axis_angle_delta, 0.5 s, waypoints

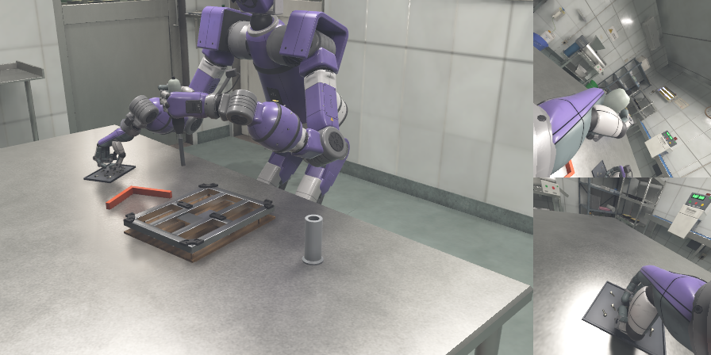R 533 -252 20, 25 13 -96, 45 -89 0, 1, tips 17 35 106, 18 59 108, 6 43 74, -10 40 66. L 532 69 309, -13 -99 1, -99 13 0, 0, tips 35 -64 103, 20 -38 67, 6 -37 67, -9 -34 62. Base. Camera 1412 1287 636, -67 -65 -35, -69 72 -1

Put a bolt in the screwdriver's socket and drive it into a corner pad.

right position: 0.0 0.0 -0.5; rotation: 0.83 -0.37 0.41 0.2; gripper: 0.1; thumb: 0.0 0.0 0.1; index: 0.0 0.0 0.0; middle: 0.0 0.0 0.0; ring: 0.0 0.0 0.0
left position: 0.0 0.0 0.1; rotation: 0.96 -0.28 0.00 0.4; thumb: -0.1 -0.2 -0.1; index: 0.2 -0.9 -0.9; middle: 0.0 -1.0 -0.8; ring: -0.1 -0.9 -1.0
